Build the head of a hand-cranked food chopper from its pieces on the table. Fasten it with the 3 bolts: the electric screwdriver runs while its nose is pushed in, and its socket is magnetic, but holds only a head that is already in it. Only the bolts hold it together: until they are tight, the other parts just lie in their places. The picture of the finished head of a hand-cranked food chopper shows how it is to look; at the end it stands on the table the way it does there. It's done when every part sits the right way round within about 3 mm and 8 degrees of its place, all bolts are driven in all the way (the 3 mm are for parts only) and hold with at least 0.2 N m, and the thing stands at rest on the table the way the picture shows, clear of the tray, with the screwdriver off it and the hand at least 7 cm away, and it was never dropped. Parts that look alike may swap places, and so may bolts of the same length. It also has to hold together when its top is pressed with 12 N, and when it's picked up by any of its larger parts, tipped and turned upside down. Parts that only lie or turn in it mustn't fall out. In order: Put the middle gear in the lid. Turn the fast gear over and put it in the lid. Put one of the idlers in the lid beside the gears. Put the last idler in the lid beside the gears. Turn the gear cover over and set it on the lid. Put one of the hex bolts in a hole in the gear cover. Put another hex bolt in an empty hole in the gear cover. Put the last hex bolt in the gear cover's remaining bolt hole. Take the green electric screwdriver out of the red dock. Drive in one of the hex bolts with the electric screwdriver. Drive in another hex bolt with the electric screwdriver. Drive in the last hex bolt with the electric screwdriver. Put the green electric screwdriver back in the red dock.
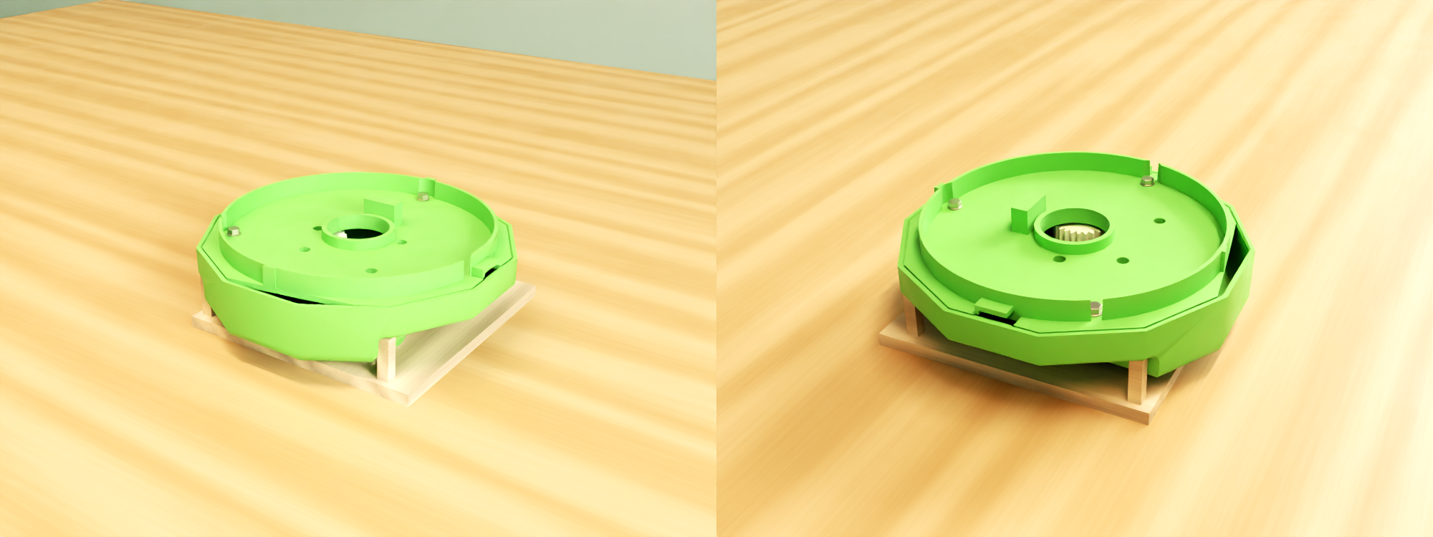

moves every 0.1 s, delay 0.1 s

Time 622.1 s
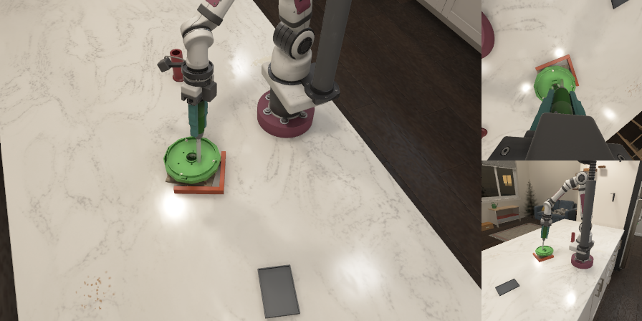C553 R476695419495599488454487412030

R511501500507500496500
R505501500
hold
hold
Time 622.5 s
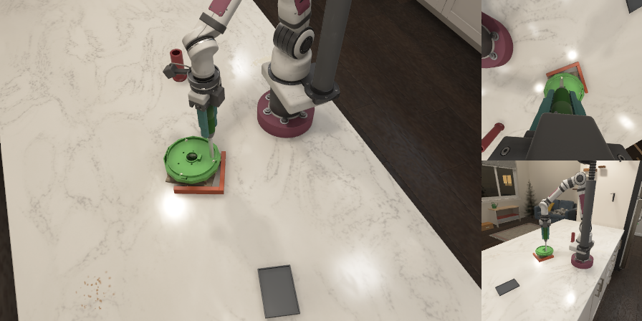C553 R481695419501600500454500411030

hold
hold
hold
hold
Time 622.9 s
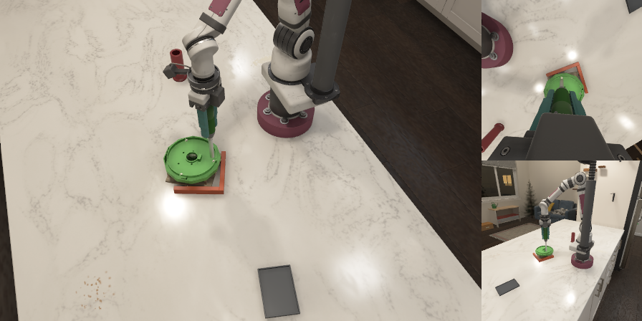C553 R481695419501600500454500411030

hold
hold
hold
hold
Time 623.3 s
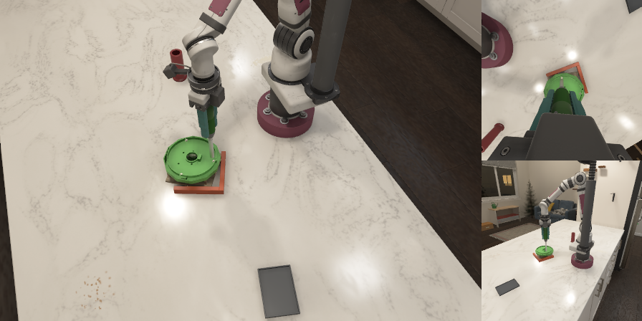C553 R481695419501600500454500411030

hold
hold
hold
hold
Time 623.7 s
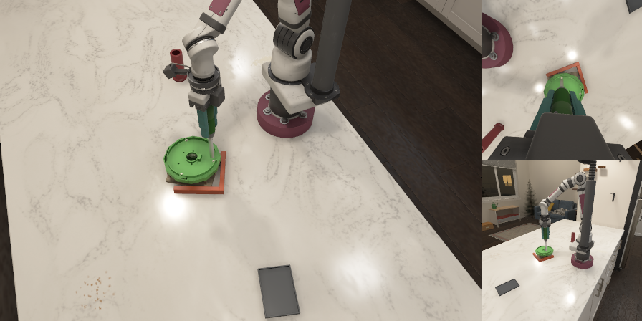C553 R481695419501600500454500411030

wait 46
R501501500
R501503500
R501504500
R500504500
R500504500
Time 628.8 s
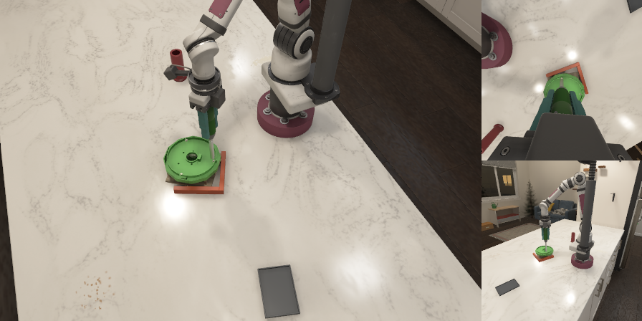C553 R482696419501600500454500411030

R500503500
R500502500
hold
hold
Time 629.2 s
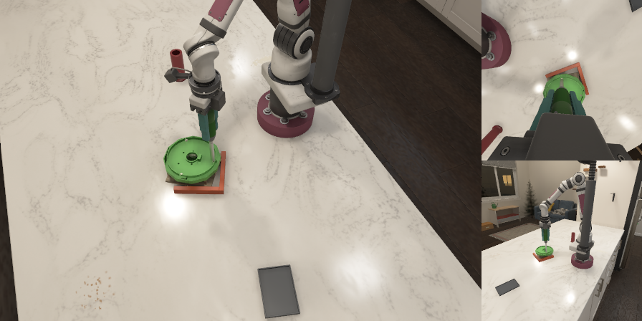C553 R482698419501600500454500411030

R501499500
hold
R501499500
hold
hold
